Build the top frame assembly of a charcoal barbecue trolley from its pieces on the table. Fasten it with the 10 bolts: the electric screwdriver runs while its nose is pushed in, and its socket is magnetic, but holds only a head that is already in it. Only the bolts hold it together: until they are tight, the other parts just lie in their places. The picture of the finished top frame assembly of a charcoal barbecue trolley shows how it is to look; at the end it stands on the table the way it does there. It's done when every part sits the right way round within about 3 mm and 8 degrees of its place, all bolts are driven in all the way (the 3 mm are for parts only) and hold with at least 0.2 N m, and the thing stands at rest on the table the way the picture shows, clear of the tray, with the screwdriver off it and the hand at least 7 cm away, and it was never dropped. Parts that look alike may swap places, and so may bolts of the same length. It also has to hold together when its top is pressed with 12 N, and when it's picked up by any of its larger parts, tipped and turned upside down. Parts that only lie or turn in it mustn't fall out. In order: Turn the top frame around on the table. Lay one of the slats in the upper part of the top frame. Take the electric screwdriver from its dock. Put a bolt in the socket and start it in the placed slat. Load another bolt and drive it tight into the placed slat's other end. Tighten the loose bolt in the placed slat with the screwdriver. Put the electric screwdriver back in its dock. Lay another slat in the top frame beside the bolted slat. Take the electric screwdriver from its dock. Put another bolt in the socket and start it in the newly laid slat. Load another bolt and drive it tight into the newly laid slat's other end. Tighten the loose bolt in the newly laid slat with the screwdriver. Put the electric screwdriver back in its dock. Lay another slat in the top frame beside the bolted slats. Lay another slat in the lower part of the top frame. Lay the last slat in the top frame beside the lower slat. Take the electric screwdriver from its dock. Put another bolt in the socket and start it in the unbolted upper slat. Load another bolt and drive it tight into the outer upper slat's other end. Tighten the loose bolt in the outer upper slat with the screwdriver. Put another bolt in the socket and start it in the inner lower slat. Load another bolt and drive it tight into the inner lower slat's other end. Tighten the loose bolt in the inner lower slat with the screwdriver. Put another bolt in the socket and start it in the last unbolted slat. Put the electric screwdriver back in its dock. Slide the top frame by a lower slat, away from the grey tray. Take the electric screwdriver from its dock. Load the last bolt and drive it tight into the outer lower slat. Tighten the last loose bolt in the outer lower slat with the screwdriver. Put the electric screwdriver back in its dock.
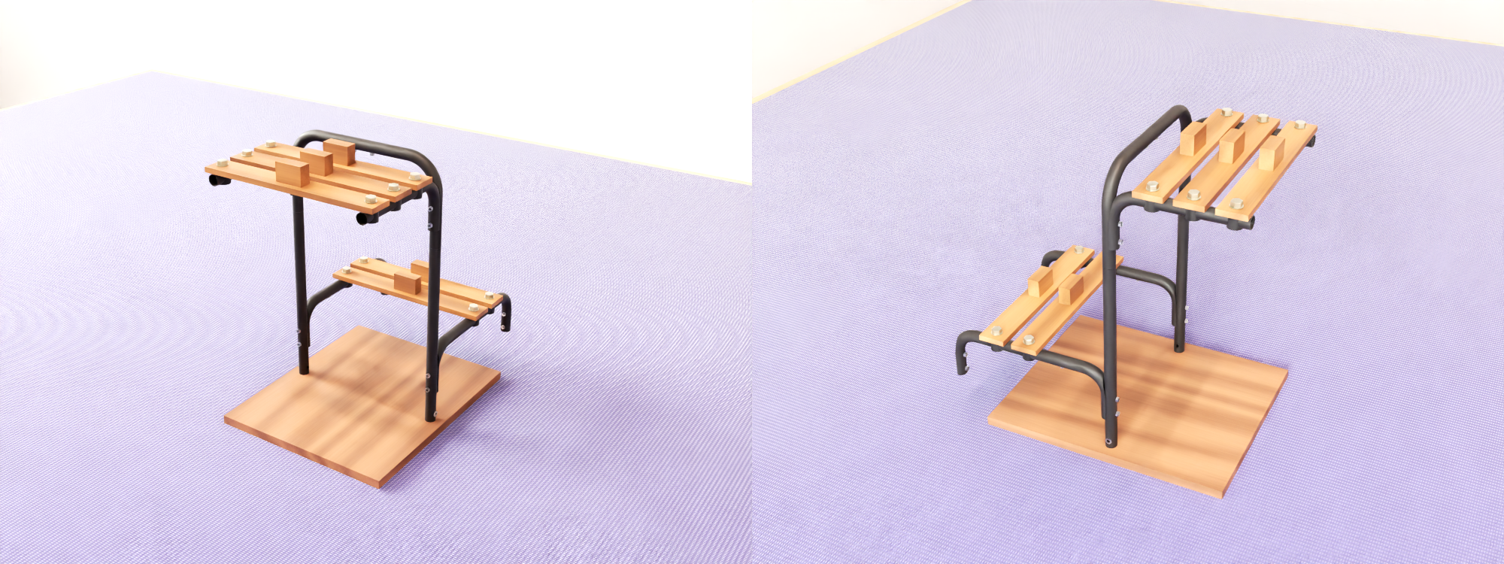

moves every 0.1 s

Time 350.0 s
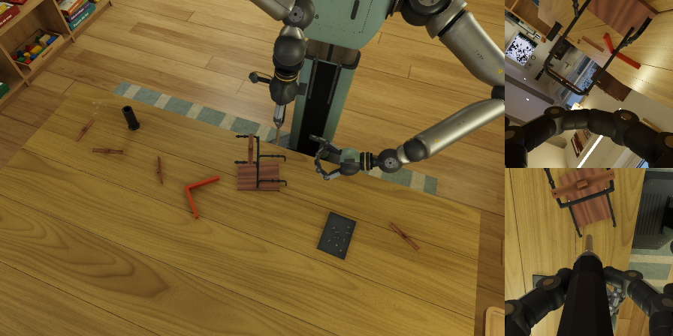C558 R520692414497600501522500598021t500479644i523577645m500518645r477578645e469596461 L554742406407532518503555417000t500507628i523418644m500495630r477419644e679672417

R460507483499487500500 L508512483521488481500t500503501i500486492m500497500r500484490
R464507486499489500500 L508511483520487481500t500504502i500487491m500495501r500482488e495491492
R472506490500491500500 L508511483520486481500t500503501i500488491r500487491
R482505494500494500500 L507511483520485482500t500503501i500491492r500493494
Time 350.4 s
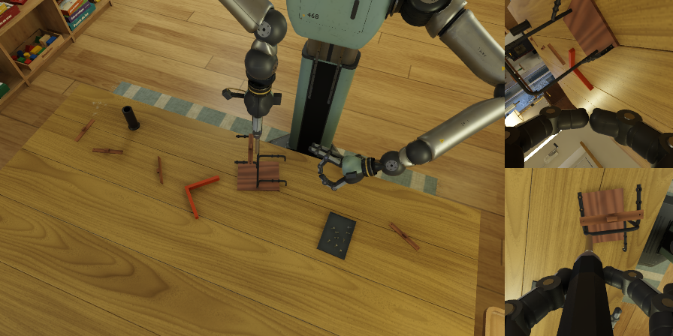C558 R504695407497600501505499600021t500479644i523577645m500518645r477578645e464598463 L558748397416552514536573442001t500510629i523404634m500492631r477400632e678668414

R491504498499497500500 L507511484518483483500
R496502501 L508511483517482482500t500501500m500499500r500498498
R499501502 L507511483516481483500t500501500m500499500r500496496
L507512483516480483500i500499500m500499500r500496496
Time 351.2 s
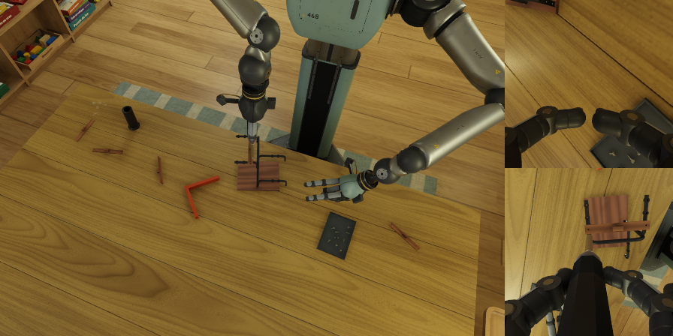C558 R502698406497600500503500600021t500479644i523577645m500518645r477578645e463599463 L565760381444583504582555514005t500512629i523397629m500490631r477401632e668668407

L509511483510475485500t500501500m500499500
R499498502 L509512483508474485500
L508513483507474485500t500501500m500499500
L507513483506473486500
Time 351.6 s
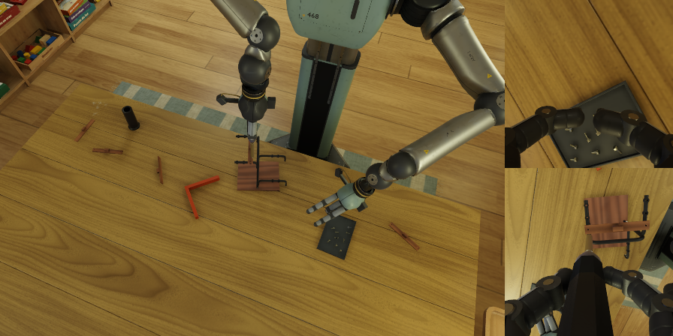C558 R502697406497600500503500600021t500479644i523577645m500518645r477578645e463599463 L569766373463593498579532552007t500513629i523397629m500489631r477401632e659669402

L507513484504473487500t500501500
L508513484502473487500
L507511484501473488500e470504491
L506510485500476489500
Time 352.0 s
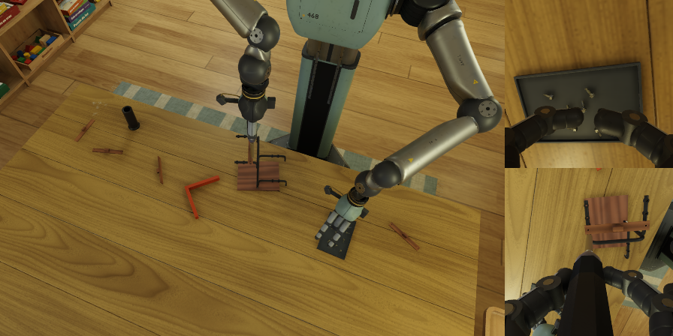C558 R502697406497600500503500600021t500479644i523577645m500518645r477578645e463599463 L573772365483598492556516581008t500514629i523397629m500488631r477401632e648672399

L504507488499481492500
L503505493499486494500
L503503497499492496500
L501501500
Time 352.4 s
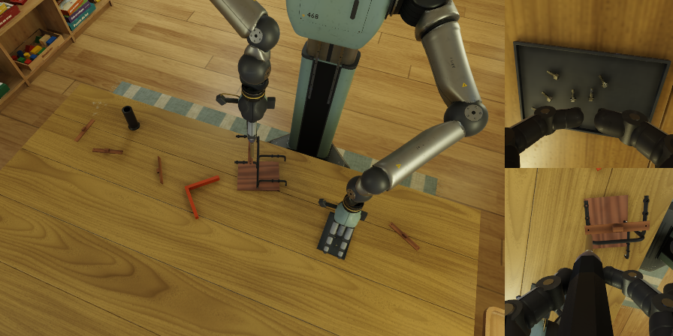C558 R502697406497600500503500600021t500479644i523577645m500518645r477578645e463599463 L575775361495599489539512591008t500514629i523397629m500488631r477401632e641674397

hold
hold
hold
hold
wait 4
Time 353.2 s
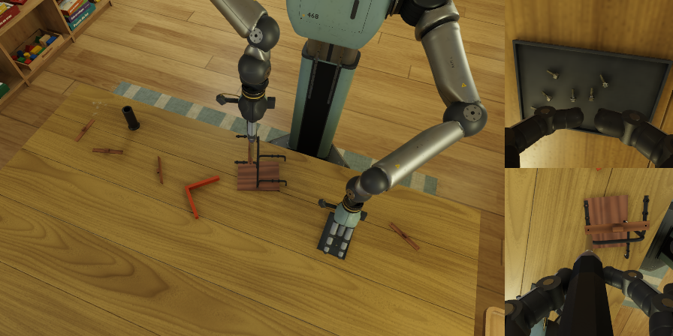C558 R502697406497600500503500600021t500479644i523577645m500518645r477578645e463599463 L575775361495599489539512591008t500514629i523397629m500488631r477401632e641674397

hold
hold
hold
hold
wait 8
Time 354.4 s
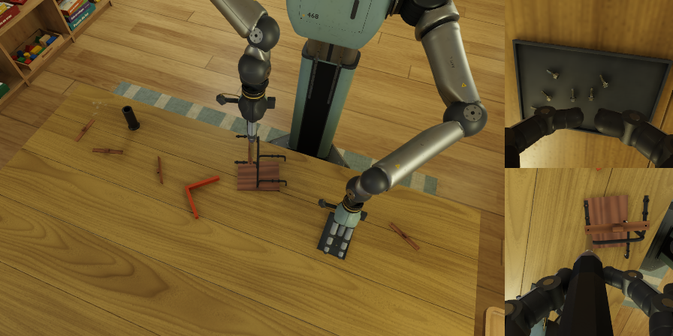C558 R502697406497600500503500600021t500479644i523577645m500518645r477578645e463599463 L575775361495599489539512591008t500514629i523397629m500488631r477401632e641674397

hold
hold
hold
hold
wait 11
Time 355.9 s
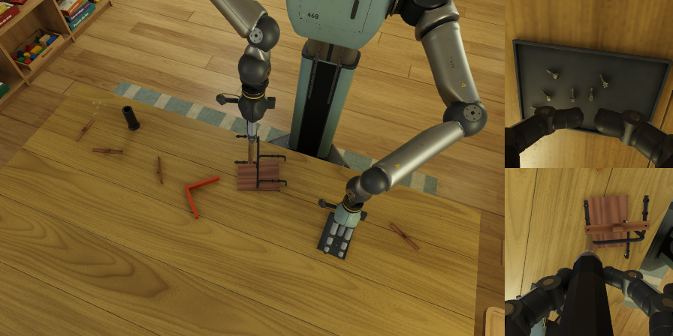C558 R502697406497600500503500600021t500479644i523577645m500518645r477578645e463599463 L575775361495599489539512591008t500514629i523397629m500488631r477401632e641674397

hold
hold
hold
hold
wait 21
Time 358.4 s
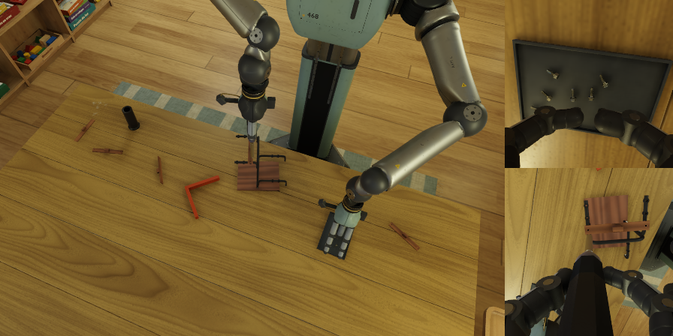C558 R502697406497600500503500600021t500479644i523577645m500518645r477578645e463599463 L575775361495599489539512591008t500514629i523397629m500488631r477401632e641674397

hold
hold
hold
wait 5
R499500501
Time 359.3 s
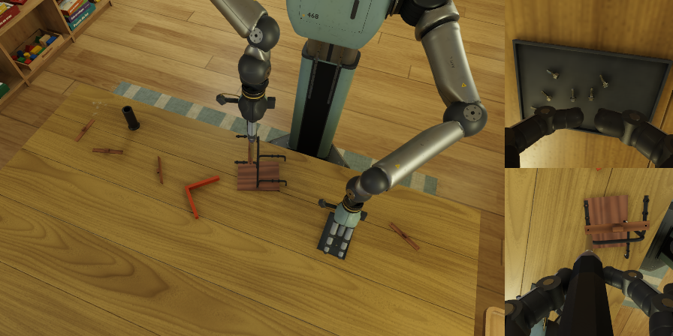C558 R502697406497600500503500600021t500479644i523577645m500518645r477578645e463599463 L575775361495599489539512591008t500514629i523397629m500488631r477401632e641674397

R498502501
R497504502
R497504502
R498503502
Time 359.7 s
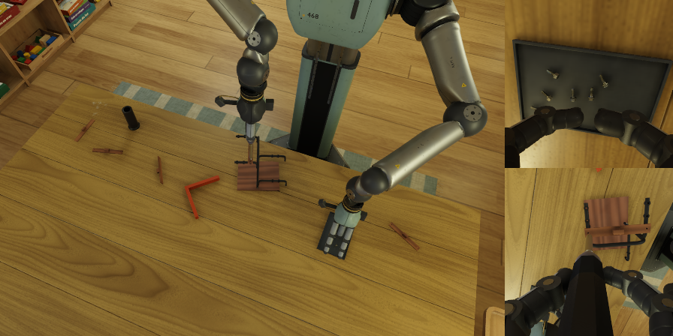C558 R501699406497600500503500600021t500479644i523577645m500518645r477578645e462600463 L575775361495599489539512591008t500514629i523397629m500488631r477401632e641674397

R499501501
R499500501
hold
hold
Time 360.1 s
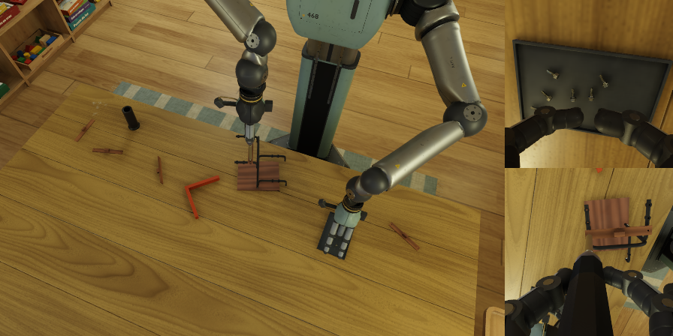C558 R500700406497600500502500600021t500479644i523577645m500518645r477578645e462601463 L575775361495599489539512591008t500514629i523397629m500488631r477401632e641674397

hold
hold
hold
hold
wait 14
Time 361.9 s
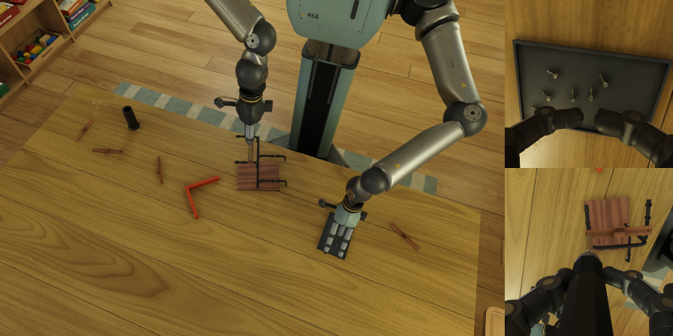C558 R500700406497600500503500600021t500479644i523577645m500518645r477578645e462601463 L575775361495599489539512591008t500514629i523397629m500488631r477401632e641674397

hold
hold
hold
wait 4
R501499502
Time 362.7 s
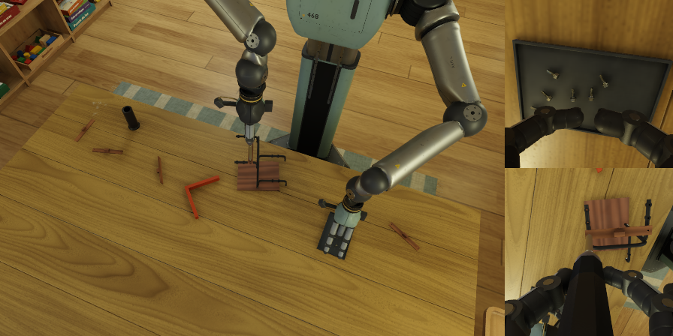C558 R500700406497600500503500600021t500479644i523577645m500518645r477578645e462601463 L575775361495599489539512591008t500514629i523397629m500488631r477401632e641674397

R501500501
R500501501
hold
hold
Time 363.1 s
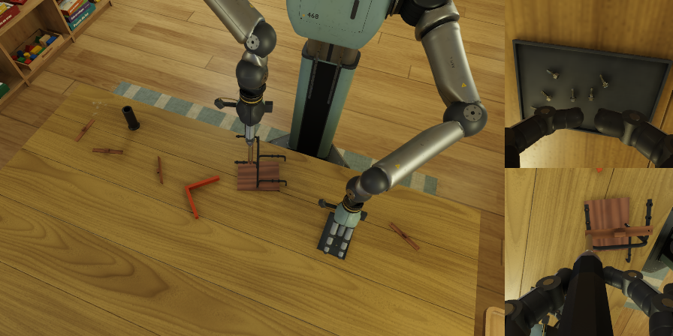C558 R500701406497600500503500600021t500479644i523577645m500518645r477578645e462601463 L575775361495599489539512591008t500514629i523397629m500488631r477401632e641674397

R500499502
R499500502
R499500501
R500500501
hold
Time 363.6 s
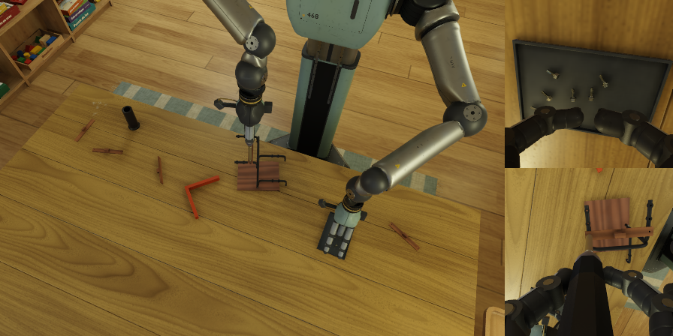C558 R500702406497600500503500600021t500479644i523577645m500518645r477578645e462601463 L575775361495599489539512591008t500514629i523397629m500488631r477401632e641674397

hold
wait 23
R500498501
R500496501
R499495502
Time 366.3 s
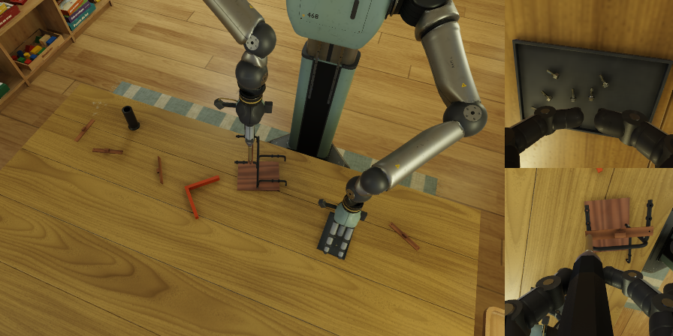C558 R500701406497600500503500600021t500479644i523577645m500518645r477578645e462601463 L575775361495599489539512591008t500514629i523397629m500488631r477401632e641674397

R499495502
hold
hold
hold
hold
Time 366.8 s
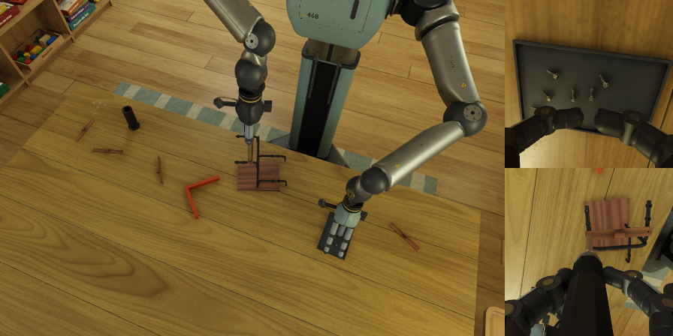C558 R500700406497600500503500600021t500479644i523577645m500518645r477578645e461601463 L575775361495599489539512591008t500514629i523397629m500488631r477401632e641674397

hold
hold
hold
hold
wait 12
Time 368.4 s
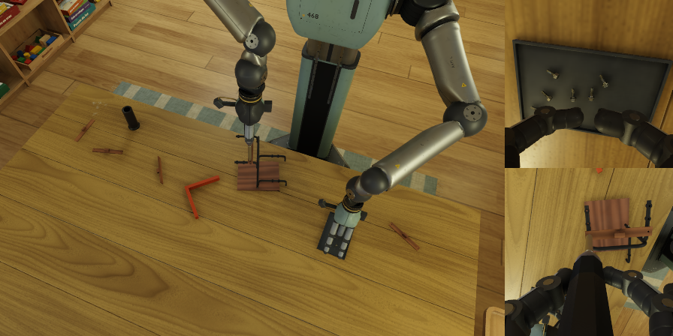C558 R500700406497600500503500600021t500479644i523577645m500518645r477578645e461601463 L575775361495599489539512591008t500514629i523397629m500488631r477401632e641674397

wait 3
R500499501
R500500501
R501500501
R501500502
R500500502
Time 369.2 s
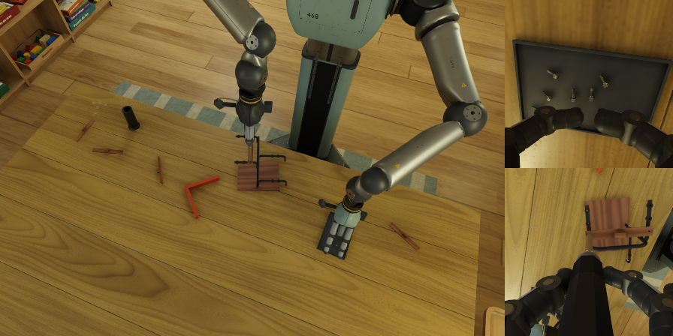C558 R500701406497600500502500600021t500479644i523577645m500518645r477578645e462601463 L575775361495599489539512591008t500514629i523397629m500488631r477401632e641674397

R500501501
hold
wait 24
R500498502
R500497502
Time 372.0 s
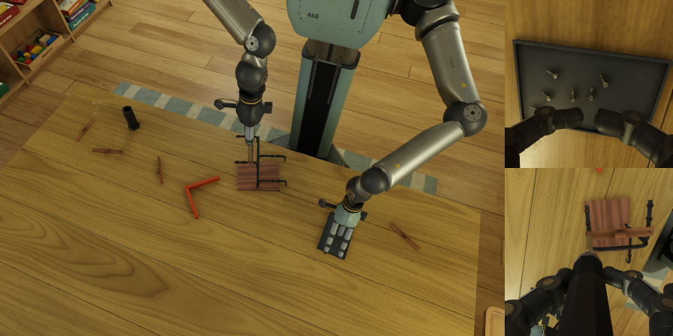C558 R500702406497600500503500600021t500479644i523577645m500518645r477578645e462601462 L575775361495599489539512591008t500514629i523397629m500488631r477401632e641674397

R500496502
R501495502
R501495502
hold
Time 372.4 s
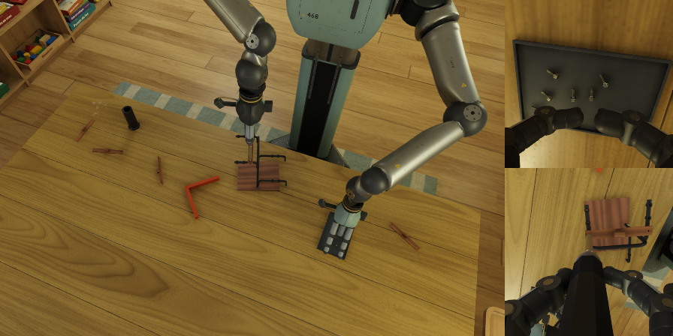C558 R500700406497600500503500600021t500479644i523577645m500518645r477578645e462601463 L575775361495599489539512591008t500514629i523397629m500488631r477401632e641674397

hold
hold
hold
hold
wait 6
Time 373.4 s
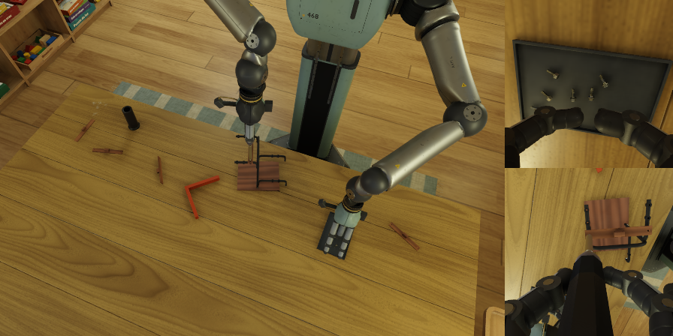C558 R500700406497600500503500600021t500479644i523577645m500518645r477578645e462601463 L575775361495599489539512591008t500514629i523397629m500488631r477401632e641674397

hold
hold
hold
hold
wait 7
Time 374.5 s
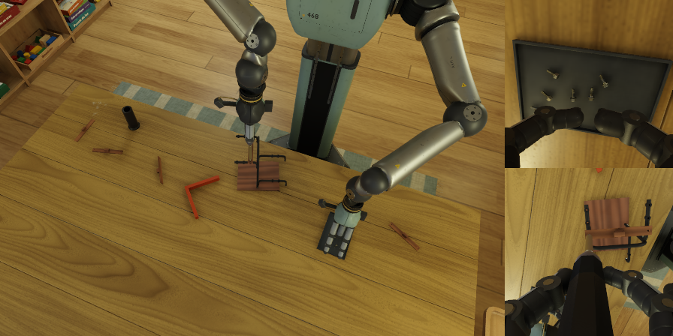C558 R500700406497600500503500600021t500479644i523577645m500518645r477578645e462601463 L575775361495599489539512591008t500514629i523397629m500488631r477401632e641674397

hold
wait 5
R500499501
R500500501
hold
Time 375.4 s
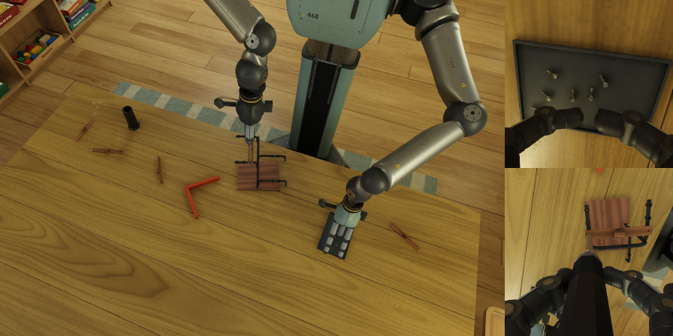C558 R500701406497600500503500600021t500479644i523577645m500518645r477578645e462601463 L575775361495599489539512591008t500514629i523397629m500488631r477401632e641674397

R500500501
R500500501
R500501502
hold
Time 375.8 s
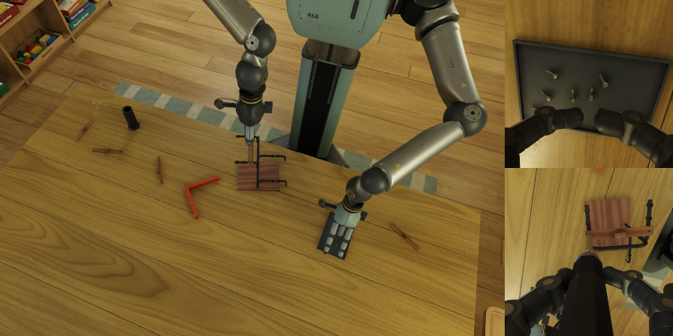C558 R500701406497600500502500600021t500479644i523577645m500518645r477578645e462601463 L575775361495599489539512591008t500514629i523397629m500488631r477401632e641674397

R500500501
hold
R500498502
R500498501
hold
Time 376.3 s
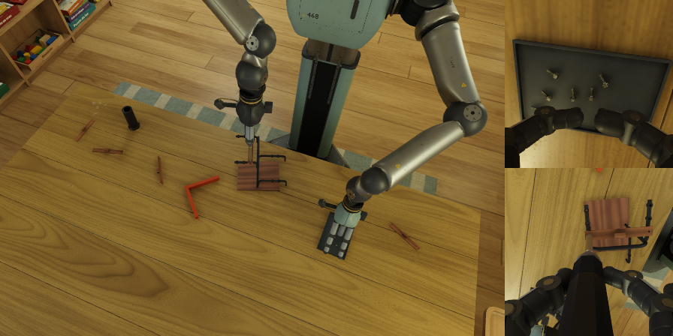C558 R500702406497600500503500600021t500479644i523577645m500518645r477578645e462602462 L575775361495599489539512591008t500514629i523397629m500488631r477401632e641674397

hold
hold
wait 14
R500497502
R500494502
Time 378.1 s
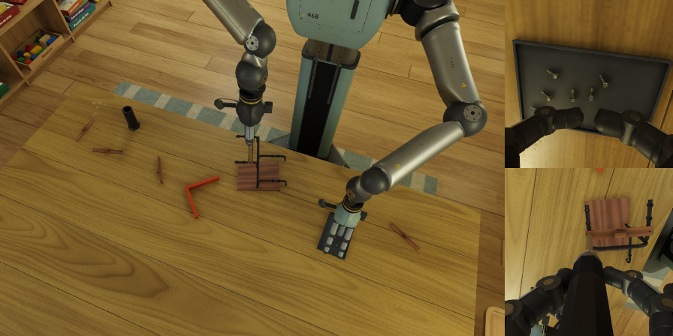C558 R500701406497600500503500600021t500479644i523577645m500518645r477578645e462601462 L575775361495599489539512591008t500514629i523397629m500488631r477401632e641674397

R501490502
R501488502
R501488502
R500490501
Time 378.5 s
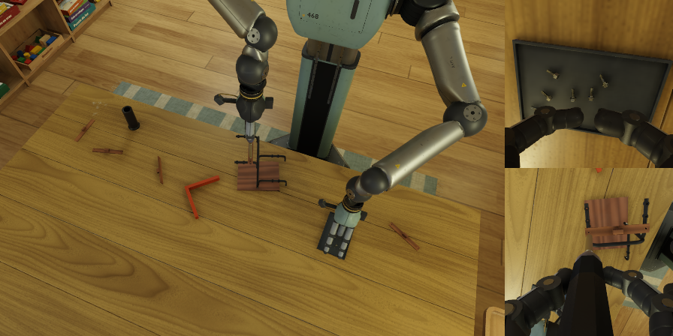C558 R501697406497600500503500600021t500479644i523577645m500518645r477578645e462600464 L575775361495599489539512591008t500514629i523397629m500488631r477401632e641674397

R500493500500499500500
R500497501
R500500501
hold
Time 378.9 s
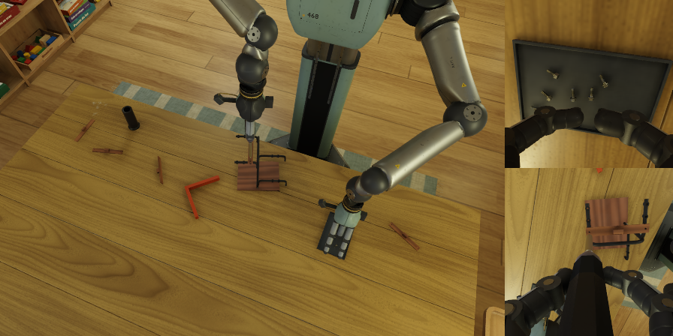C558 R500697406497600500502500600021t500479644i523577645m500518645r477578645e462599464 L575775361495599489539512591008t500514629i523397629m500488631r477401632e641674397

R500500502
hold
hold
hold
hold
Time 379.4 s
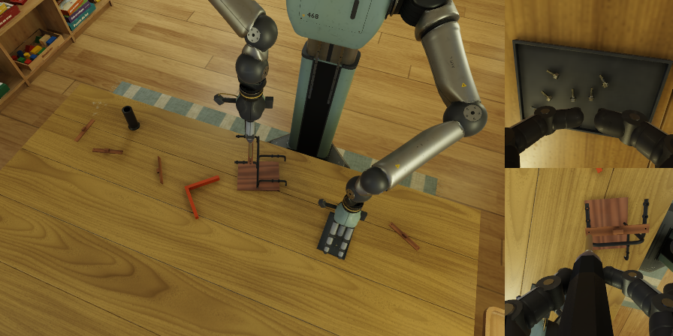C558 R500697406497600500502500600021t500479644i523577645m500518645r477578645e462599464 L575775361495599489539512591008t500514629i523397629m500488631r477401632e641674397

hold
hold
hold
hold
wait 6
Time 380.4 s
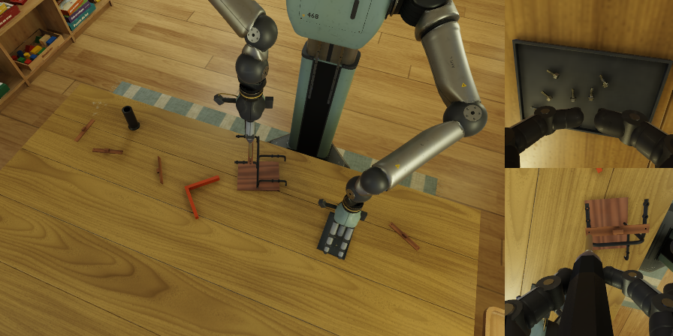C558 R500697406497600500502500600021t500479644i523577645m500518645r477578645e462599464 L575775361495599489539512591008t500514629i523397629m500488631r477401632e641674397

hold
hold
hold
hold
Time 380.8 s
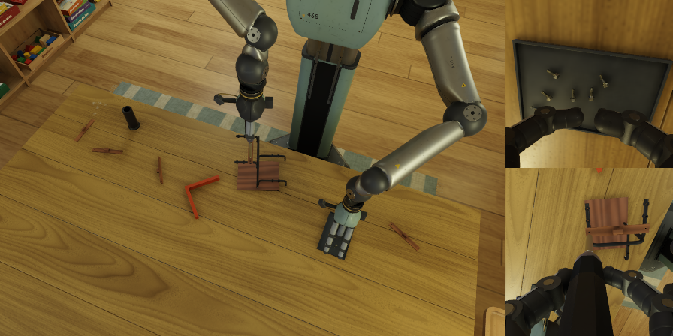C558 R500697406497600500502500600021t500479644i523577645m500518645r477578645e462599464 L575775361495599489539512591008t500514629i523397629m500488631r477401632e641674397

hold
hold
hold
hold
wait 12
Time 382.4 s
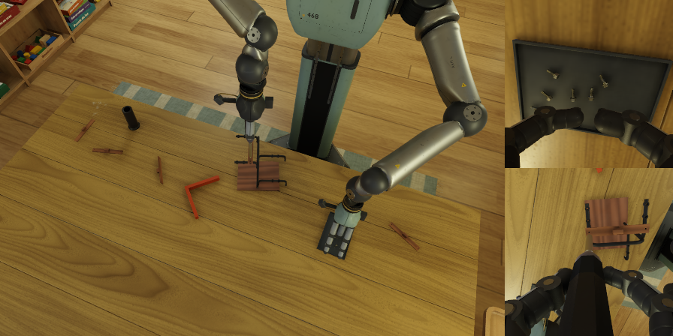C558 R500697406497600500502500600021t500479644i523577645m500518645r477578645e462599464 L575775361495599489539512591008t500514629i523397629m500488631r477401632e641674397

hold
hold
hold
hold
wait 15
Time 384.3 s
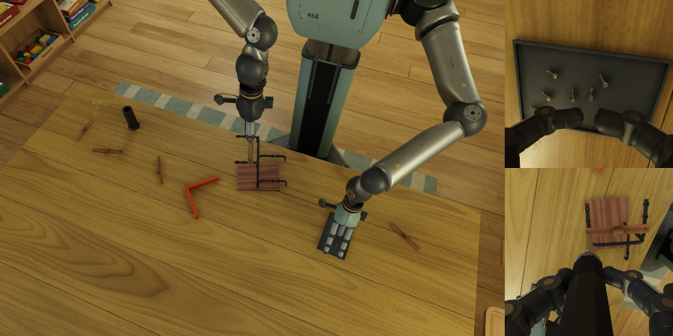C558 R500697406497600500502500600021t500479644i523577645m500518645r477578645e462599464 L575775361495599489539512591008t500514629i523397629m500488631r477401632e641674397

R499500502
R499502502
R500504502
R500506502
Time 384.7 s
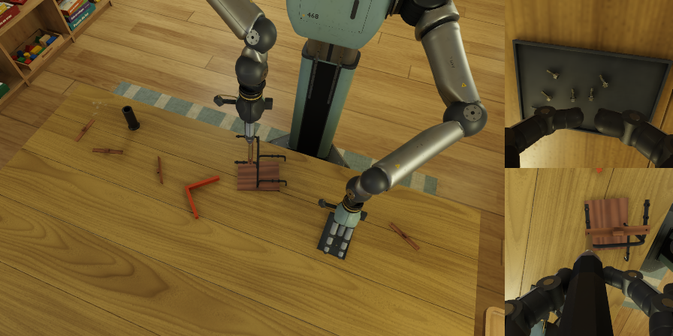C558 R500699406497600500502500600021t500479644i523577645m500518645r477578645e462600463 L575775361495599489539512591008t500514629i523397629m500488631r477401632e641674397

R500505502
R500503502
hold
R500499502
hold
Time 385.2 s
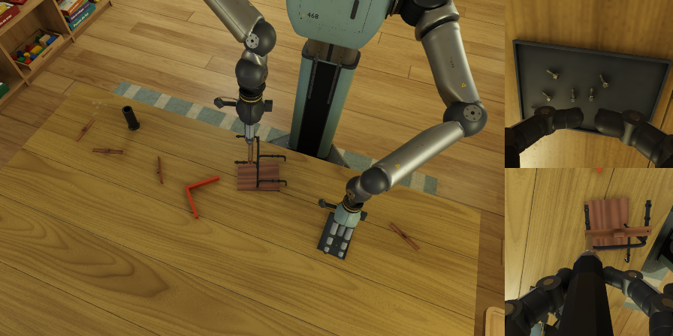C558 R500700406497600500502500600021t500479644i523577645m500518645r477578645e461601463 L575775361495599489539512591008t500514629i523397629m500488631r477401632e641674397

hold
hold
hold
hold
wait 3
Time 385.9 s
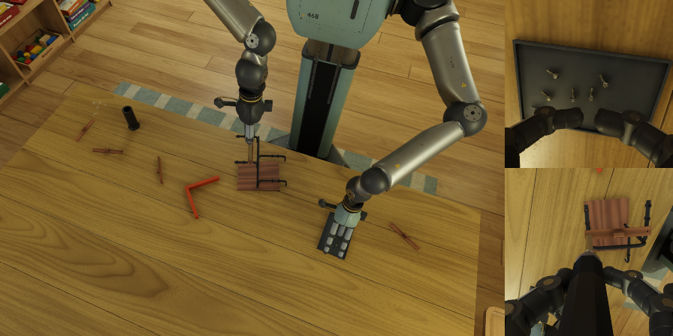C558 R500700406497600500502500600021t500479644i523577645m500518645r477578645e461601463 L575775361495599489539512591008t500514629i523397629m500488631r477401632e641674397

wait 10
R500499502
R500500502
hold
R500500501
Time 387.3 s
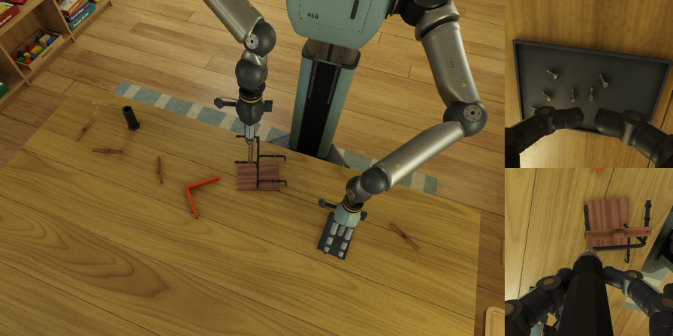C558 R500701406497600500502500600021t500479644i523577645m500518645r477578645e461601463 L575775361495599489539512591008t500514629i523397629m500488631r477401632e641674397

R500500501
R500500501
R500500502
R500500501
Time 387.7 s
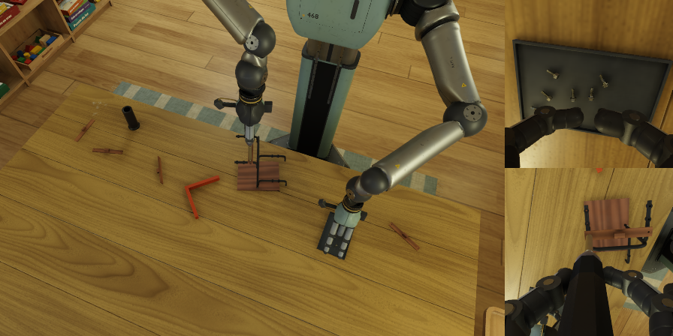C558 R500702406497600500502500600021t500479644i523577645m500518645r477578645e461602463 L575775361495599489539512591008t500514629i523397629m500488631r477401632e641674397

R500500501
R500500501
R500498501
hold
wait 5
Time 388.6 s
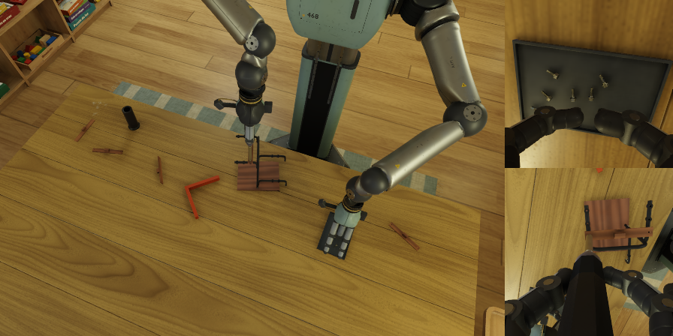C558 R500702406497600500502500600021t500479644i523577645m500518645r477578645e461602462 L575775361495599489539512591008t500514629i523397629m500488631r477401632e641674397

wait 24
R500497502
hold
R499496501
R499496500
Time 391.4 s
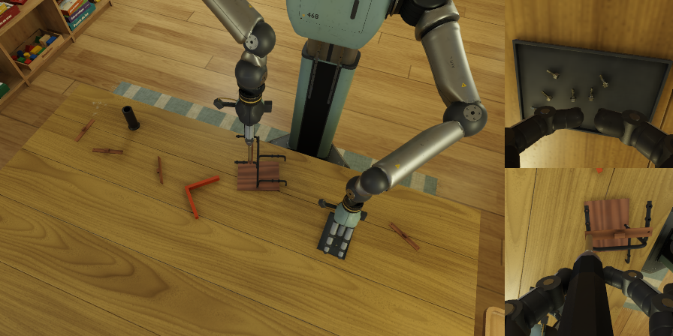C558 R500701406497600500502500600021t500479644i523577645m500518645r477578645e461602463 L575775361495599489539512591008t500514629i523397629m500488631r477401632e641674397

hold
hold
hold
hold
hold
